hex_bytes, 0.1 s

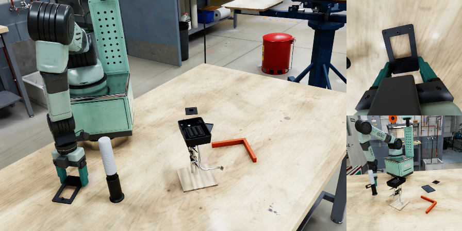R -403 709 865, -3 100 -8, -97 0 26, 72. Camera 727, -4 49 87, 100 9 0

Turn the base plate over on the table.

8018007F380080080052B
